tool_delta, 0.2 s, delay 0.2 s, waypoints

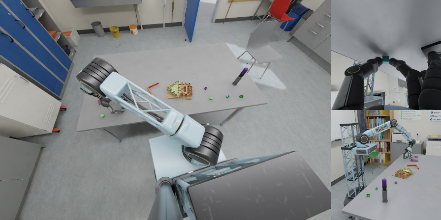R -385 845 474, 57 80 -18, 33 -3 94, 16, tips 0 -21 176, 30 113 166, 0 18 178, -30 113 166. Base. Camera 878, 0 88 48, 100 0 0

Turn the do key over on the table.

R440530508519531466485t500501500i500500500m500497499r500500500 B500500499
